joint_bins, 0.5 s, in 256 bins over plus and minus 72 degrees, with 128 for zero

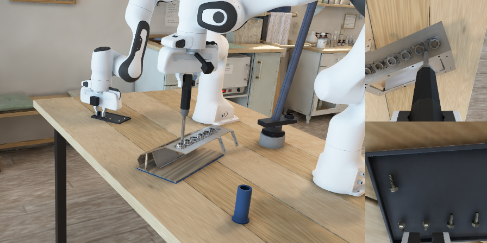R joints -47 30 21 136 -32 19 -25, 519 -532 24, 1 0 -100, -46 89 0, 11. L joints -62 25 99 125 -28 62 -38, 503 85 307, 0 0 -100, 100 0 0, 28. Camera 1229 1119 595, -54 -78 -31, -83 55 8

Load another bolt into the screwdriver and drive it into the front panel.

129 129 127 127 128 129 129 34 128 128 128 128 128 128 128 0
